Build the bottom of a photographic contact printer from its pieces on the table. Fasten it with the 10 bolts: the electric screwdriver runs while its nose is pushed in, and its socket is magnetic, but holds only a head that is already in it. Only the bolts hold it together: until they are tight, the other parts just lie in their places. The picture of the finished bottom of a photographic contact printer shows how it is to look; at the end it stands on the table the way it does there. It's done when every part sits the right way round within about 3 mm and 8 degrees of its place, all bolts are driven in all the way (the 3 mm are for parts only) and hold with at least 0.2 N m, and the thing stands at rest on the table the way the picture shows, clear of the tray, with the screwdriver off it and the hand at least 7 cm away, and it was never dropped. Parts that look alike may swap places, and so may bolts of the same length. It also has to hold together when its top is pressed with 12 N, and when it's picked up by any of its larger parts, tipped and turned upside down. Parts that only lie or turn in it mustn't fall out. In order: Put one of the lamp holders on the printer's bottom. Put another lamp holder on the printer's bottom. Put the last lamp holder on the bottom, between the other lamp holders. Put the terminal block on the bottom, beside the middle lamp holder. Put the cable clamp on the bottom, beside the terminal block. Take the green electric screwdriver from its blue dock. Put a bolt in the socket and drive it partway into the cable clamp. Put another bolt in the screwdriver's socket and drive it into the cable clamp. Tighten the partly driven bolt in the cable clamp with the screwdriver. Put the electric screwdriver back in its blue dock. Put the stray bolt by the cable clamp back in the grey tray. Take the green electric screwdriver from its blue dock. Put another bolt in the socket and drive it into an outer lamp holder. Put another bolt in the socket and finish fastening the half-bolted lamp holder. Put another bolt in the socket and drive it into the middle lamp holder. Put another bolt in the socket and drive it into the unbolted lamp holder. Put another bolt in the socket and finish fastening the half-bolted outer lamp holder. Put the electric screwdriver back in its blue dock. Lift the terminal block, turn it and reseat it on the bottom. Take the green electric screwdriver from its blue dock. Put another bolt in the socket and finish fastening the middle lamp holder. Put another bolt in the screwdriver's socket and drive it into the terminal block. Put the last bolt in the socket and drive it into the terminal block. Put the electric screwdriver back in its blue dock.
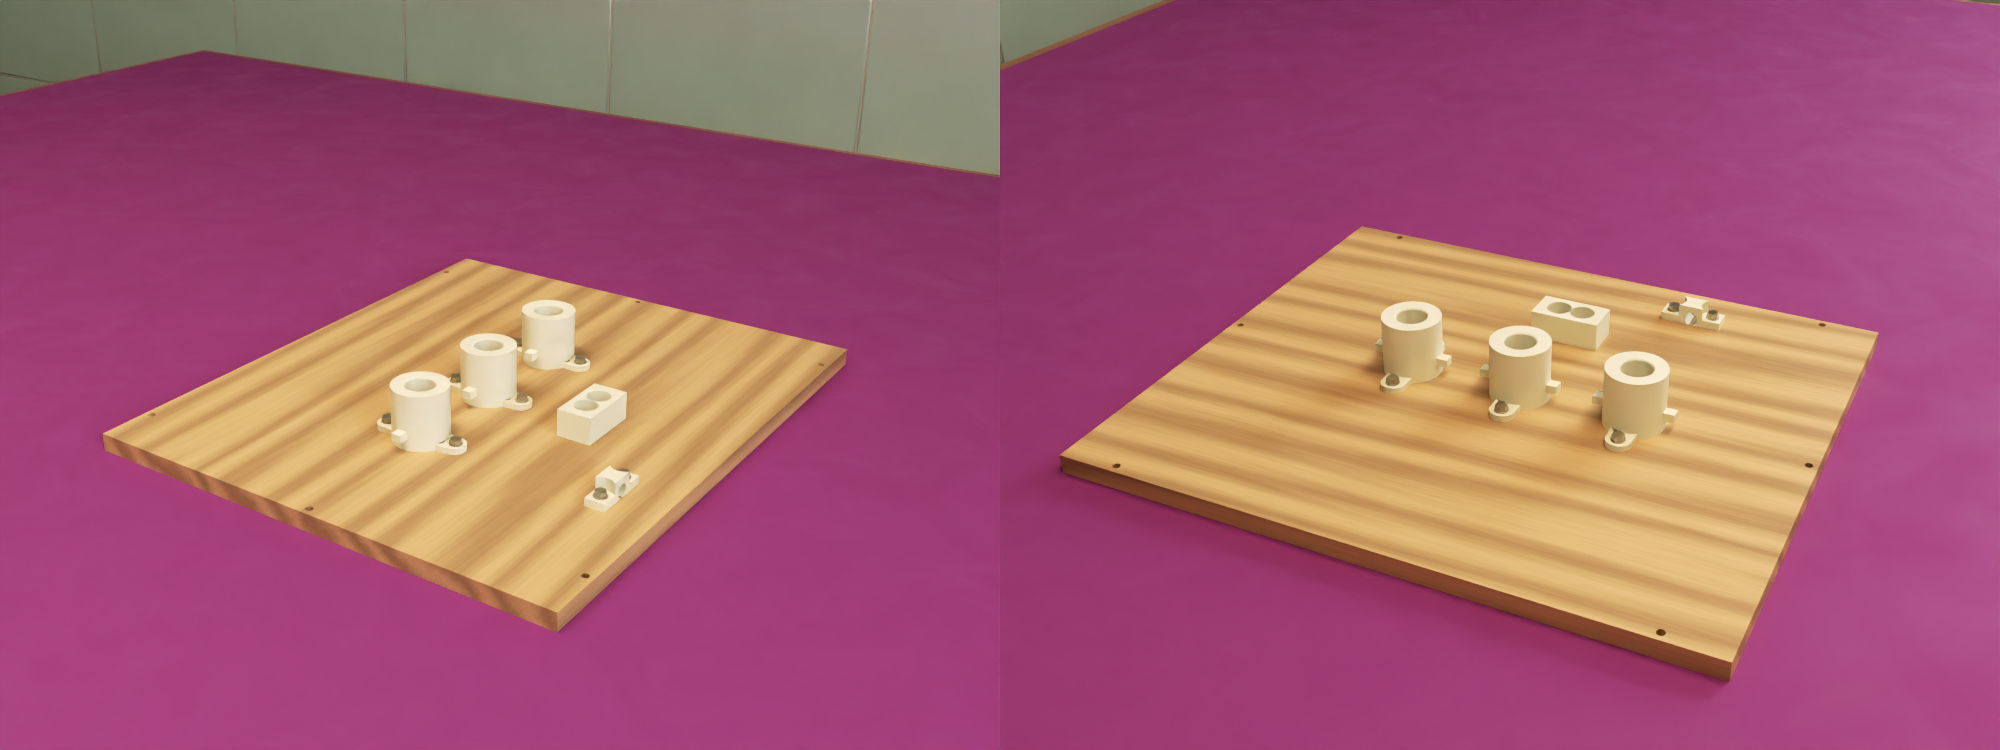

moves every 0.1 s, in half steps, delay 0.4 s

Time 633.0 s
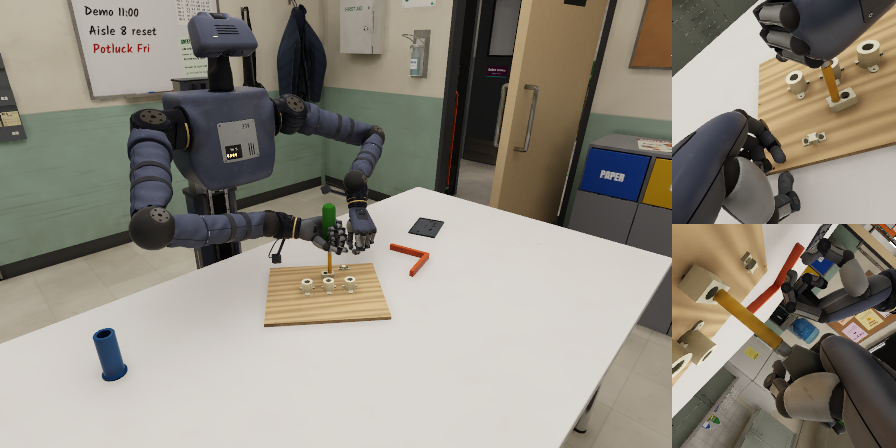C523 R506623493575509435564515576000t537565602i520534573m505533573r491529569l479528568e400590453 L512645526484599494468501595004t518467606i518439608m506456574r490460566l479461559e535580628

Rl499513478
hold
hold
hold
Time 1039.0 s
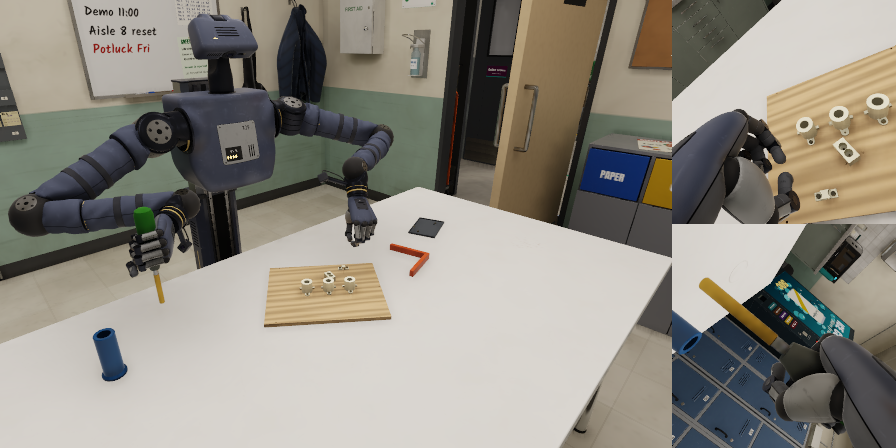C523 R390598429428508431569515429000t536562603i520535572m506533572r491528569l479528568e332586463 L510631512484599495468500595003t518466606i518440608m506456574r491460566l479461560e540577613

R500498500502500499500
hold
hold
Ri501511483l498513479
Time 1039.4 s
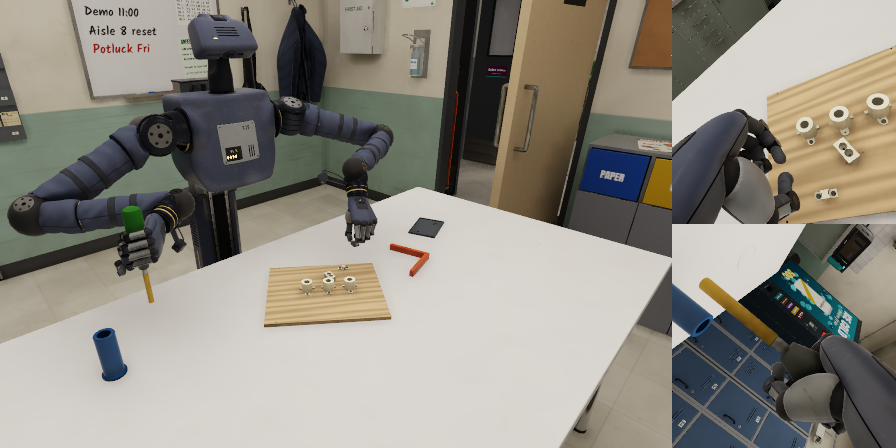C523 R386598429425508435566514426000t536562603i520535572m505533572r491528569l479528568e329587466 L510631512484599495468500595003t518466606i518440608m506456574r491460566l479461560e540577613

hold
hold
Ri502511483
Rm500510484
Rl499513478
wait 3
R497498495
R492496484
R481494472
R472492458r498514483
R467492450
R464496444504500498500
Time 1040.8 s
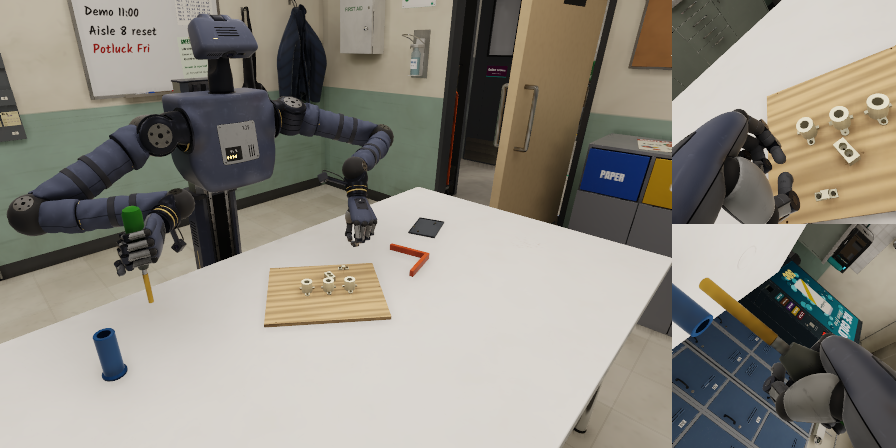C523 R386598429425508435566515426000t536562603i519535572m505533572r491528569l479528568e329587466 L510631512484599495468500595003t518466606i518440608m506456574r491460566l479461560e540577613

R466498443
R467496445
R472500454r499514482
R478506466
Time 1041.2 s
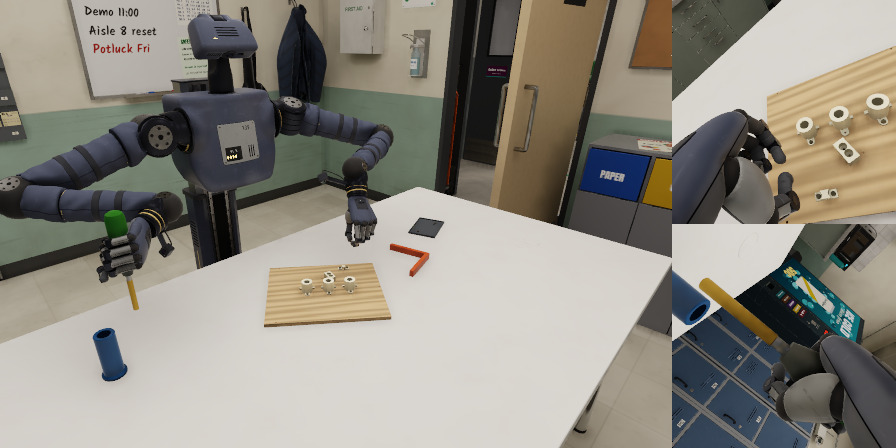C523 R380597420425508435565515426000t536562603i519535572m505533572r491528569l479528568e323574466 L510631512484599495468500595003t518466606i518440608m506456574r491460566l479461560e540577613

R485514481
R495520494
R500528500
R498536501
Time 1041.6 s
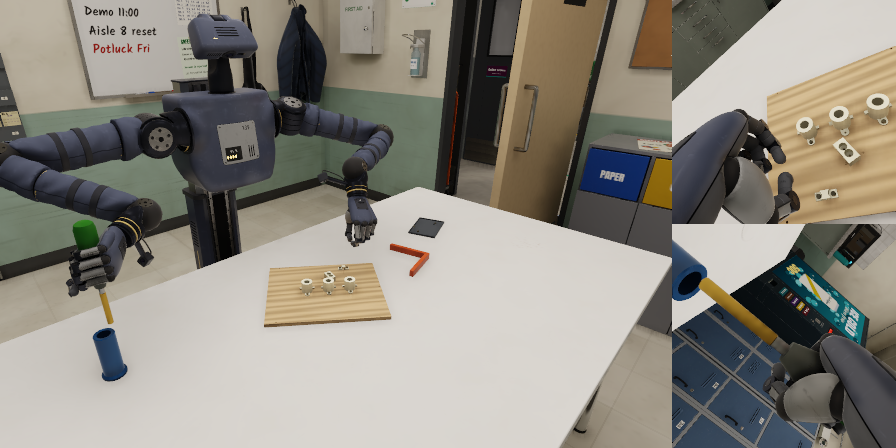C523 R373597408424508435565515426000t536562603i519535572m505533572r491528569l479528568e321556465 L510631512484599495468500595003t518466606i518440608m506456574r491460566l479461560e540577613

R498542501m500510485
R500544500l499513478
R503538501r498514482
R503528501
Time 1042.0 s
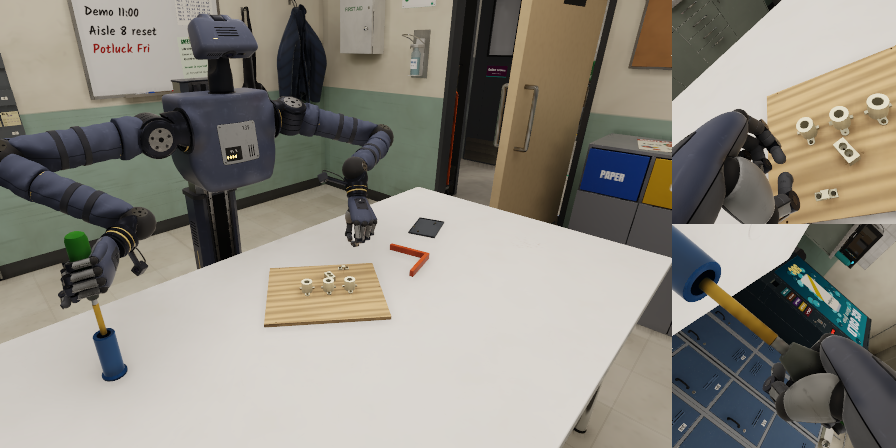C523 R371601406424509435565515426000t536562603i519535572m505533572r491528569l479528568e321557465 L510631512484599495468500595003t518466606i518440608m506456574r491460566l479461560e540577613

R502514504
R501504502
Ri502511483
hold
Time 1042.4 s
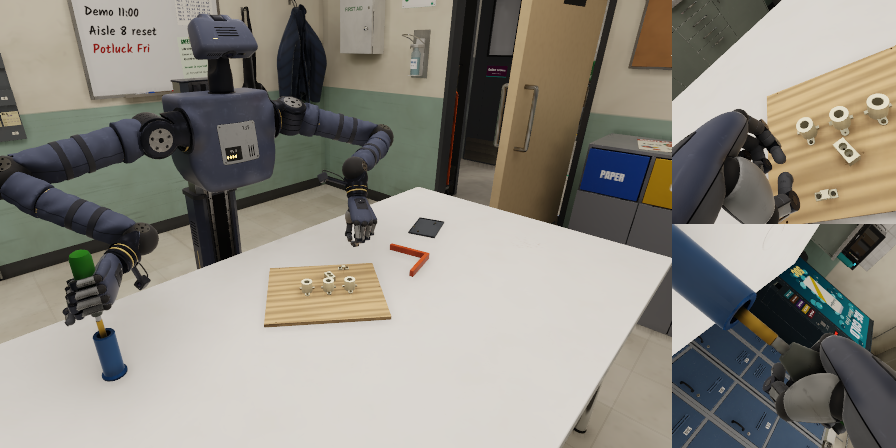C523 R371611406424509435565515426000t536562603i519535572m506533572r491528569l479528568e321566466 L510631512484599495468500595003t518466606i518440608m506456574r491460566l479461560e540577613

hold
hold
hold
hold
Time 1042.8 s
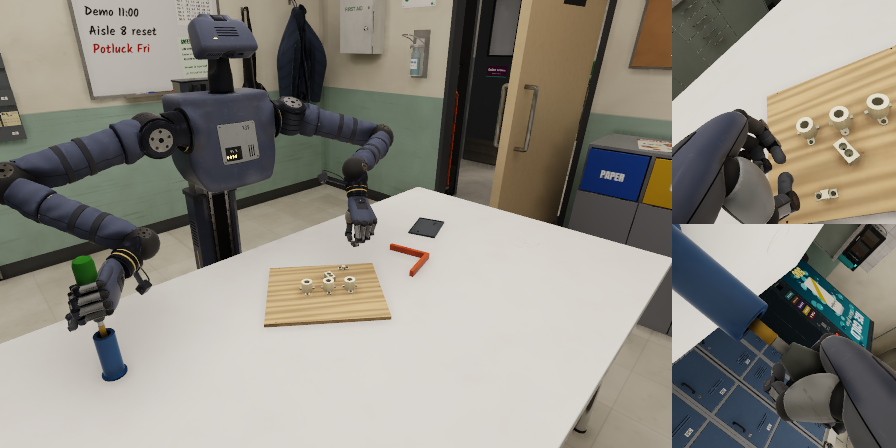C523 R371613406425509435566515426000t536562603i519535572m506533572r491528569l479528568e321568466 L510631512484599495468500595003t518466606i518440608m506456574r491460566l479461560e540577613

Rm500510484
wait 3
R499500503
R501504502
R501512502
R501522502
R499528503
R499530503
R500526500
R501520502
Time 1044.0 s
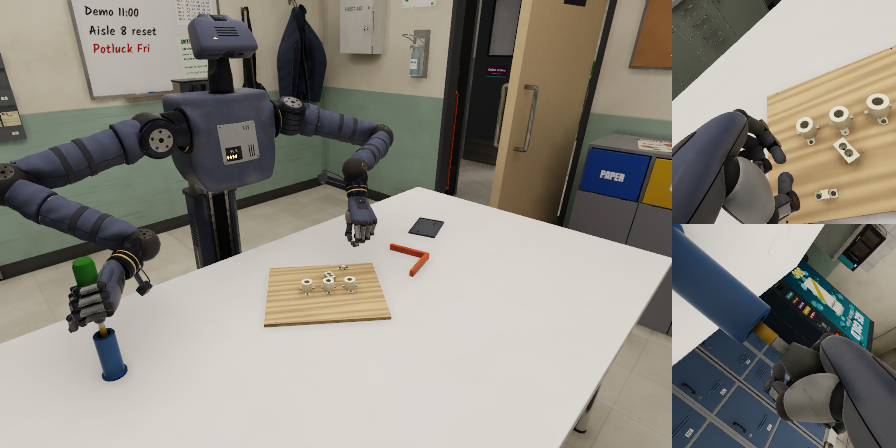C523 R371614406425509435566515426000t536562603i520535572m506533572r491528569l479528568e321570467 L510631512484599495468500595003t518466606i518440608m506456574r491460566l479461560e540577613

R500514500
R500510500
R500506500
hold
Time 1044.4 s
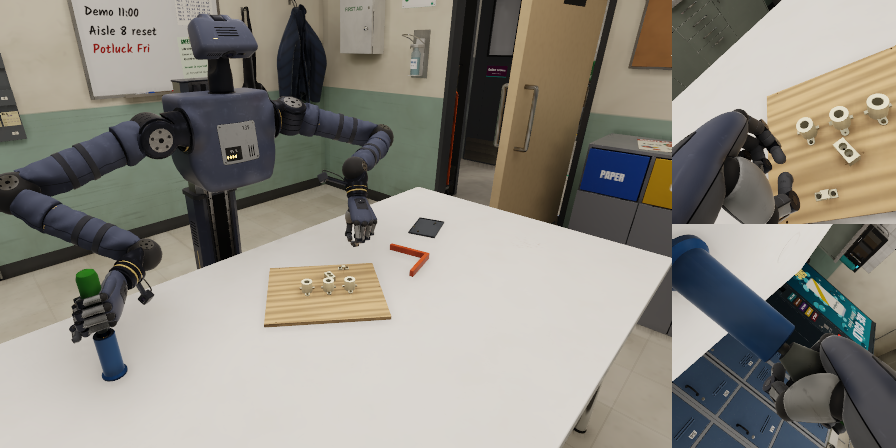C523 R371621406424509435565515426000t536562603i520535572m506533572r491528569l479528568e321575468 L510631512484599495468500595003t518466606i518440608m506456574r491460566l479461560e540577613

hold
hold
Rr499514482
hold
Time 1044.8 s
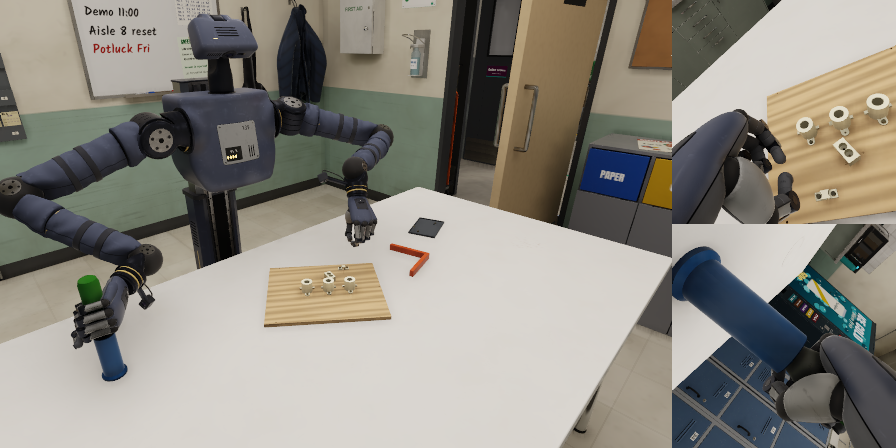C523 R371623406425509435566515426000t536562603i520535572m506533572r491528569l479528568e322578468 L510631512484599495468500595003t518466606i518440608m506456574r491460566l479461560e540577613

R501498502501500497500t498502500i501504496m500505494r499505493l500506490
Rt498491509i501501516m500505503r499504497
Rt495468520i502518543m499515529r499505514l500503499
R500498500502500499500t487443520i503553551m499541546r497532545l498514526
Rt485443511i502567533m497559543r496564549l495546539
Rt486458500i499548507m496552521r497569531l492568527
Rt490478496m502530504r500546505l496554506
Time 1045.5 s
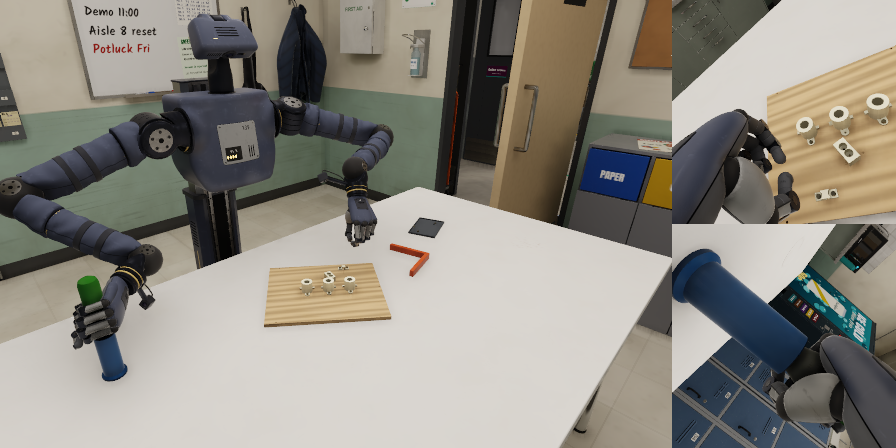C523 R371623406425509435566515426000t536560606i520535576m505534575r491530571l478530570e322578469 L510631512484599495468500595003t518466606i518440608m506456574r491460566l479461560e540577613

Ri499507498m501515500r501519498
Rl501511495
hold
hold
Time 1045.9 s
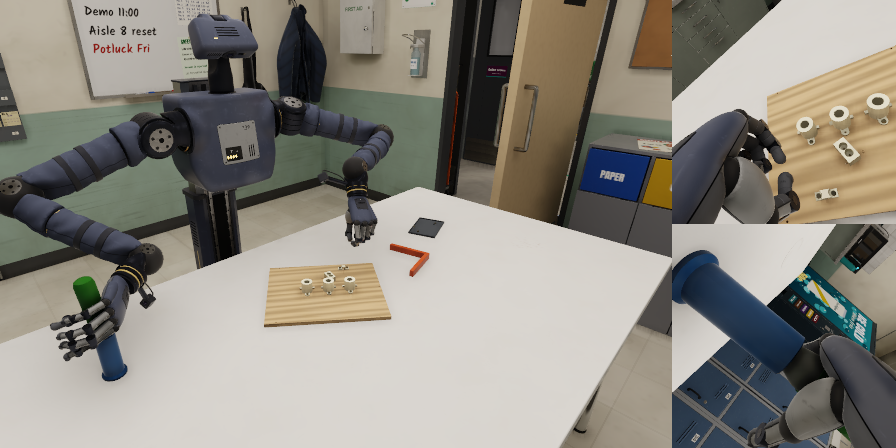C523 R371623406425510435566515426083t521497626i522599626m503591626r487588624l471574611e322577468 L510631512484599495468500595003t518466606i518440608m506456574r491460566l479461560e540577613

hold
hold
hold
hold
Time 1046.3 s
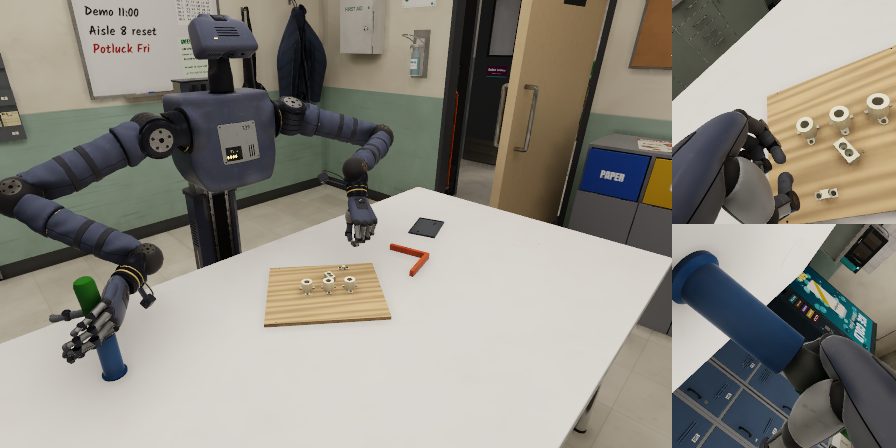C523 R371623406425510435566515426096t515488623i521605624m504606626r488607622l471603603e322577468 L510631512484599495468500595003t518466606i518440608m506456574r491460566l479461560e540577613

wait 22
R502500504
R507500510
R519498519
R530498527
R541500535
R548500540
R550500544
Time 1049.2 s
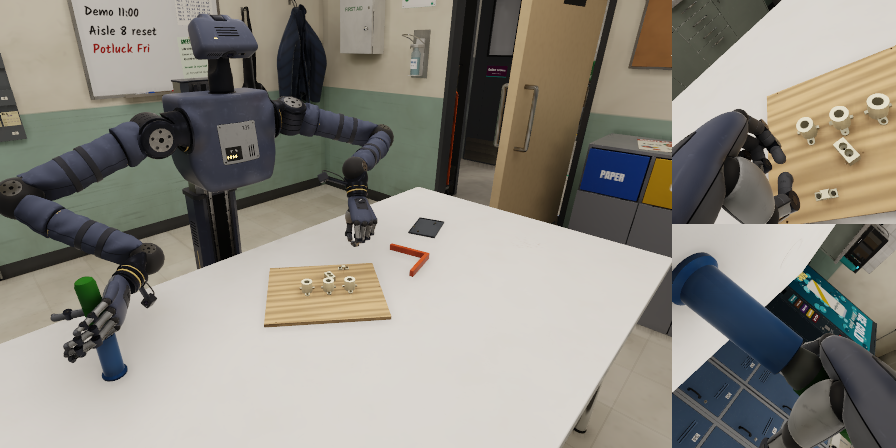C523 R372623407425510435566515426096t515488623i521605624m504606626r488607622l471604602e322578469 L510631512484599495468500595003t518466606i518440608m506456574r491460566l479461560e540577613

R552500543
R547500539
R540502533
R529502525
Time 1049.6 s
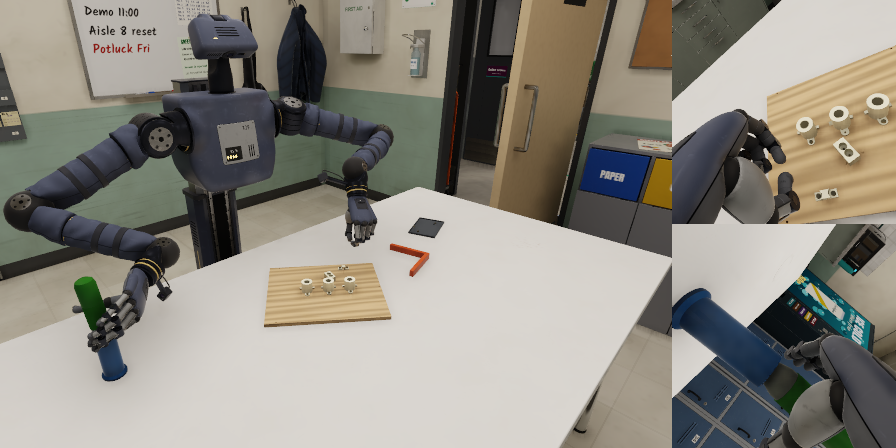C523 R380623414425510435566515426096t515488623i521605624m504606626r488607622l471604602e325588470 L510631512484599495468500595003t518466606i518440608m506456574r491460566l479461560e540577613

R518500518
R509500509
hold
R501500502
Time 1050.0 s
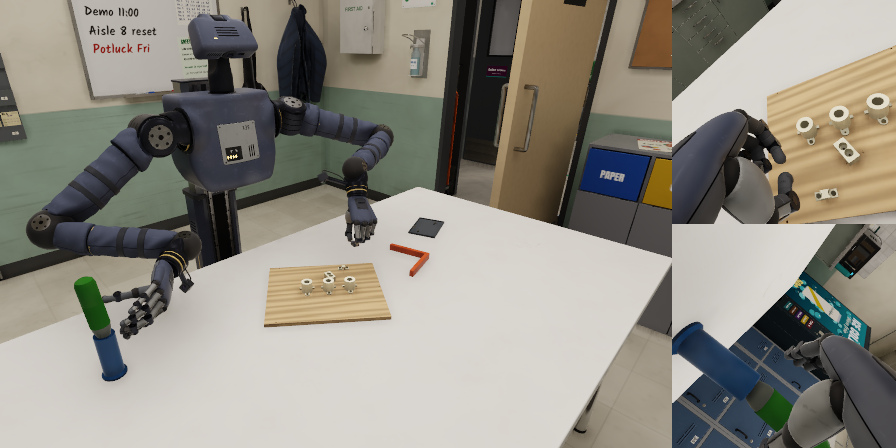C523 R390623422425510435566515426096t515488623i521605624m504606626r488607622l471604602e332600472 L510631512484599495468500595003t518466606i518440608m506456574r491460566l479461560e540577613

hold
hold
hold
hold
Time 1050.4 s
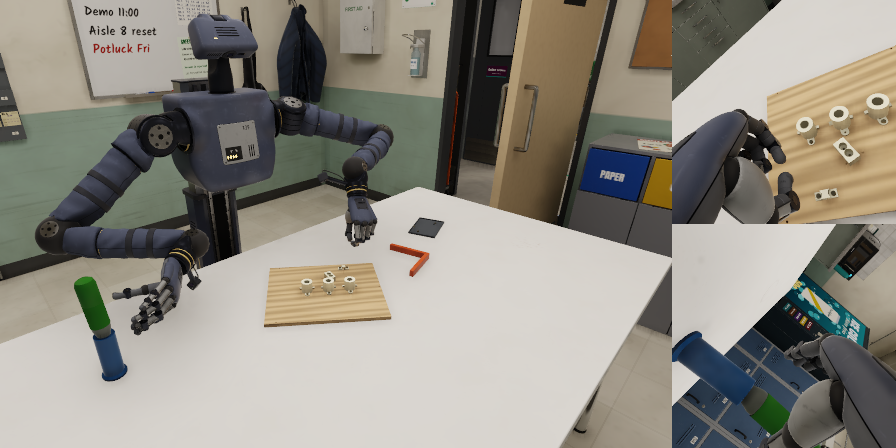C523 R393623425425510435566515426096t515488623i521605624m504606626r488607622l471604602e335603473 L510631512484599495468500595003t518466606i518440608m506456574r491460566l479461560e540577613

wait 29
Lt500502503i499497504
Lt500512513i497485514
Lt500525518i496468517
Lt499536513i498463510
Lt499531505i500472501
Lt498520499
hold
hold
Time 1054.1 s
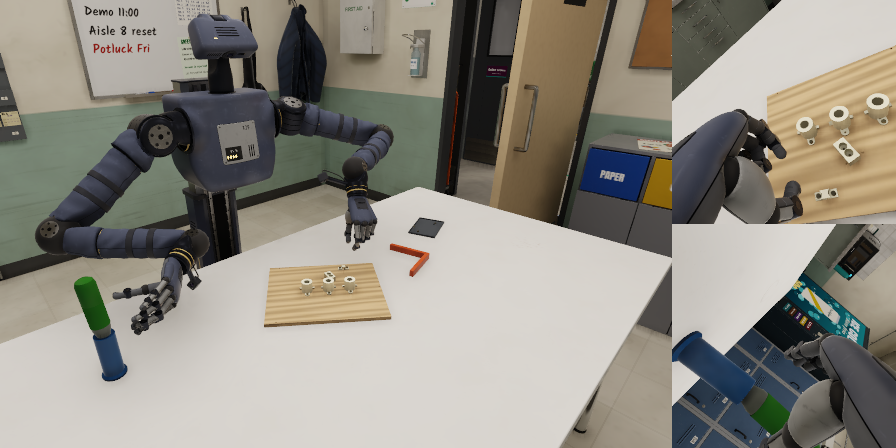C523 R393623425425510435566515426096t515488623i521605624m504606626r488607622l471604602e335603473 L510631512484599495468500595025t518479619i515422623m506456574r491460566l479461560e540577613

hold
Lt500501500
hold
hold
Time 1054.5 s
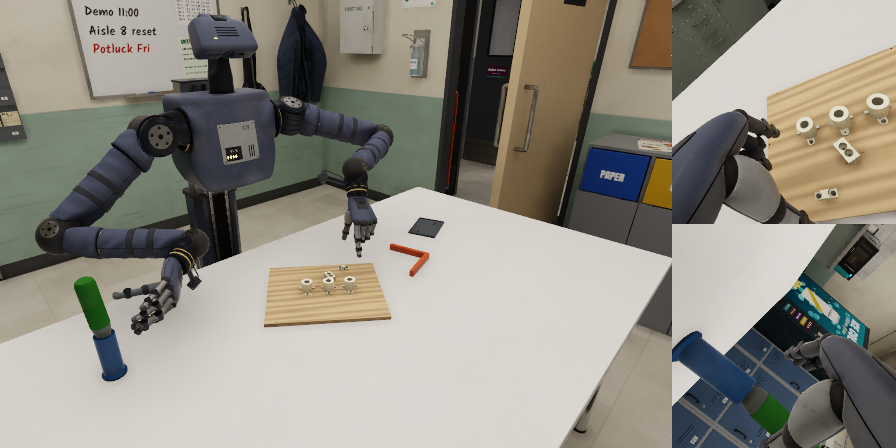C523 R393623425425510435566515426096t515488623i521605624m504606626r488607622l471604602e335603473 L510631512484599495468500595071t516511623i515394624m506456574r491460566l479461560e540577613

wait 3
Lt499498501i500502501
L496500497499500498500t500494502i501504502l500500499
L490502494500498496500t500493502i501505502m500500497r500500497l500500498
L483504489503494494500t500492502i500506502l501500497
L478506484504492491500m500500497r500500497
R499500498 L471510479505490488500t500496501i500504501m500500497r499500497l500499498
L465512475504488487500i500501500m500500497l500499498
L465512475504488487500t500499500i500501500m500500497r500499498
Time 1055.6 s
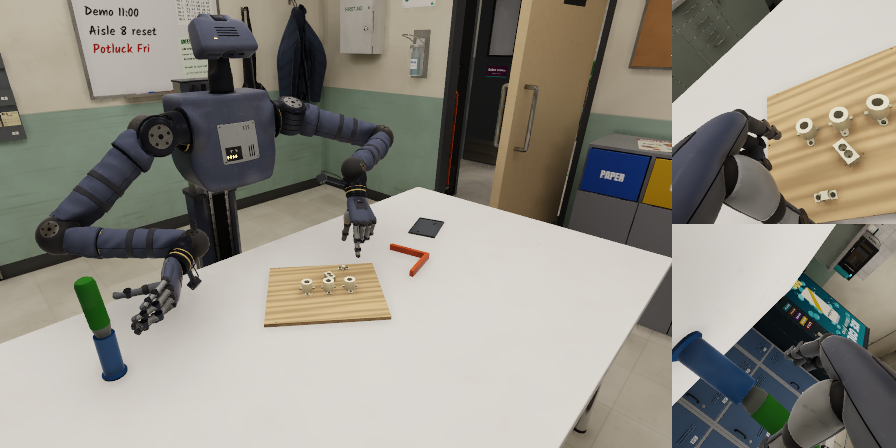C523 R393623425425510435566515426096t515488623i521605624m504606626r488607622l471604602e335603473 L509631511485599494468501595065t515507625i516398625m506456573r491460565l479461559e540578612

L470510477505490488500l500499498
L478508484504492491500t500499499r500499499l500499499
L486504491502494495500t500499500i500501501
L494502497t500499500r500499499
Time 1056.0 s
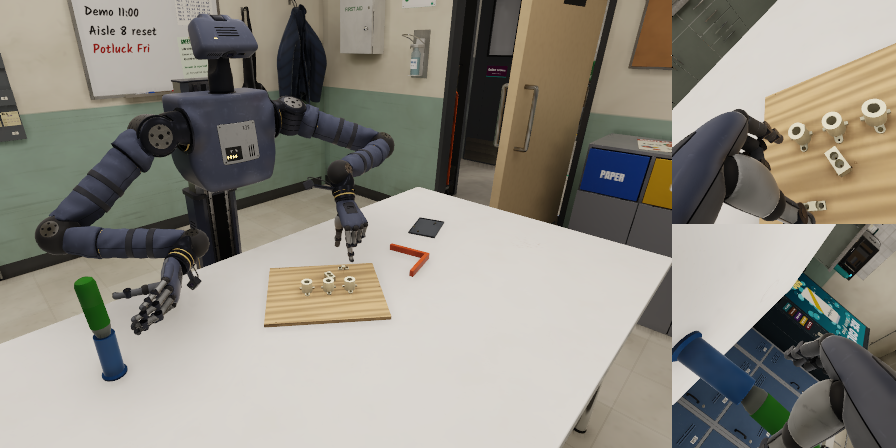C523 R393623425425510435566515426096t515488623i521605624m504606626r488607622l471604602e335603473 L504633507493600497461500592057t515502626i515404626m506456569r490460561l479460556e539583601

Lt500499500i500502500
hold
hold
hold
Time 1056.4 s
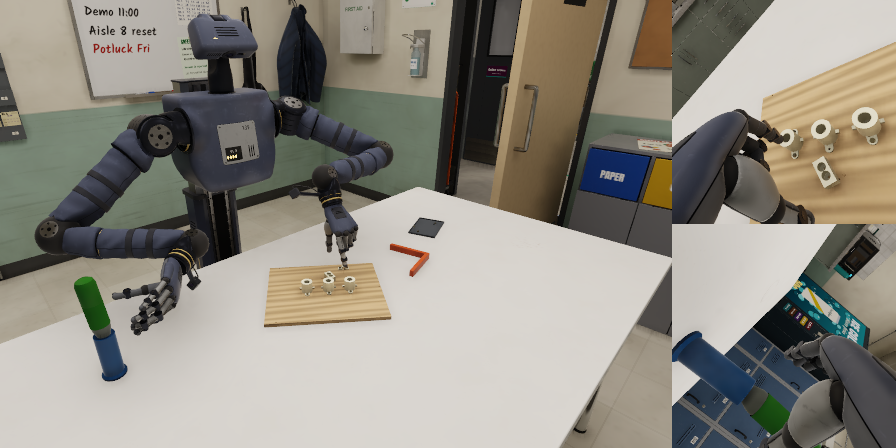C523 R392623424425510435566515426096t515488623i521605624m504606626r488607622l471604602e335603473 L499635504500600499455501589055t515500626i515404626m506456567r490459560l479459554e537587592

hold
hold
hold
hold
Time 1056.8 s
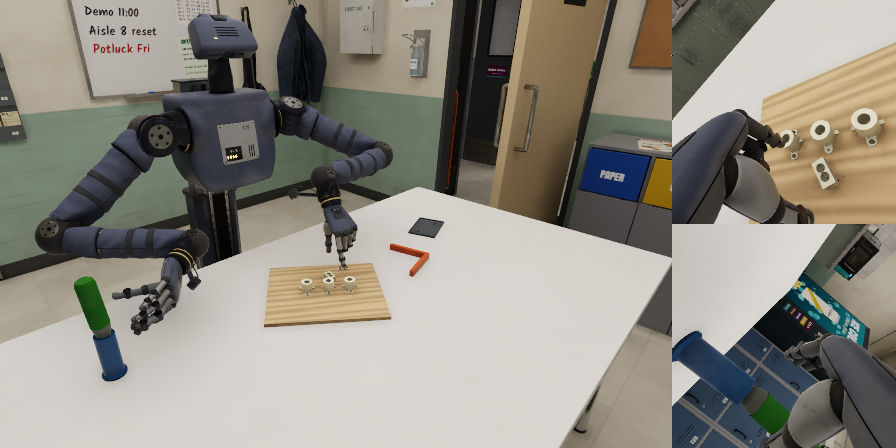C523 R392623425425510435566515426096t515488623i521605624m504606626r488607622l471604602e335603473 L499635504500600499455501589051t515499626i515410628m506456567r490458559l479459554e537587591

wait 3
L496504500t500495500i499500500m500500499l500500499
L491512496501500497500t500492500i500504500m500500498r499500498l500500498
L486524494t500492500i500504500m500500497l500499498
L483532493t500495500i501504500r500499498l500499498e491514482
L486538494502500499500t500495500i500504499m500499498r500499498
L489540492501500497500t500496500i500504499
L491538496t500496499i500503499
L496530497t500494499i500504499
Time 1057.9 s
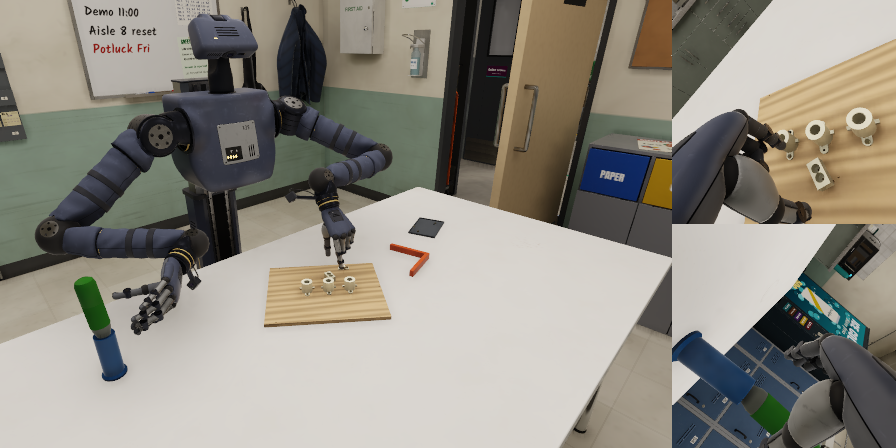C523 R393623425425510435566515426096t515488623i521605624m504606626r488607622l471604602e335603473 L497638503501600499455501589042t515492626i515414628m506456565r490458558l478459552e536589589

L499518498t500493498i500506498
L500510500t500487498i501515497
L501504502t499503500i499498499m500501508r500502507l501502506
hold
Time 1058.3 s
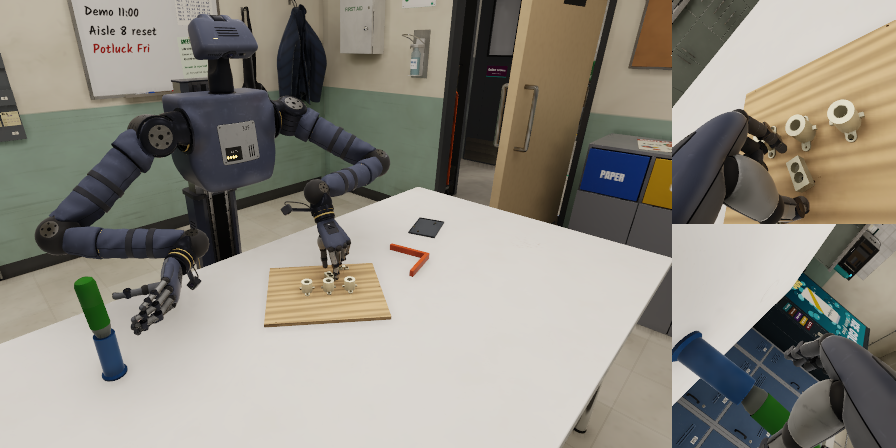C523 R393623425425510435566515426096t515488623i521605624m504606626r488607622l471604602e335603473 L495646502502600500455501589035t516487625i515419627m506455563r490457556l478458551e534593587

Lt499508501m500500507l500501505
Lt500496500i500504500m500500505r500500504l500501504
hold
Lt500493500
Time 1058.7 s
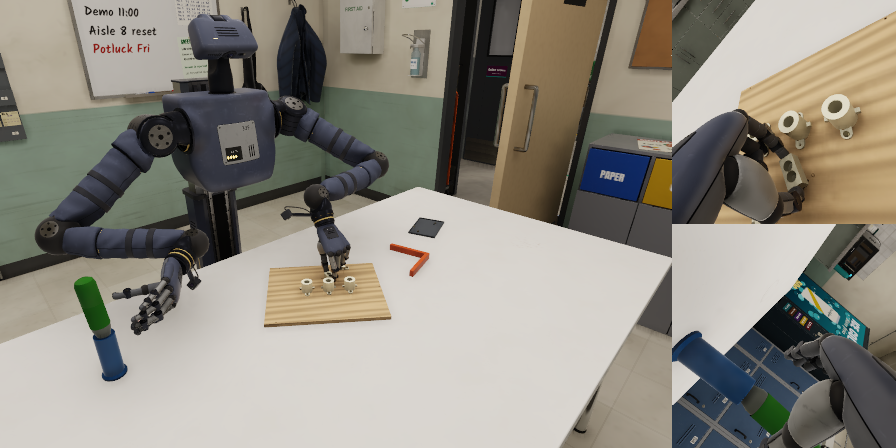C523 R393623425425510435566515426096t515488623i521605624m504606626r488607622l471604602e335603473 L495649501503600500455501589021t516478624i516429625m506455565r490458558l478459553e533594587

Lt500495500i500504500
Li500504500
Li500504500
Lt500496499l500500499
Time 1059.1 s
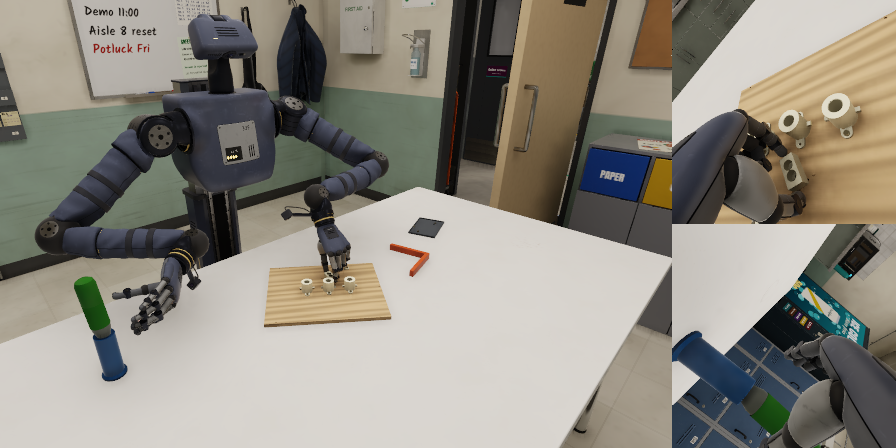C523 R393623425425510435566515426096t515488623i521605624m504606626r488607622l471604602e335603473 L495649502503600500455501589025t515480625i515425625m506456574r490459565l479461559e533594587

Lt501490498i501508499m500500497r500500498l500500498
Lt501486497i502512497r500500497l501500497
Lt501488497m500500497r500500497
Lm500500497r500500497l501499497
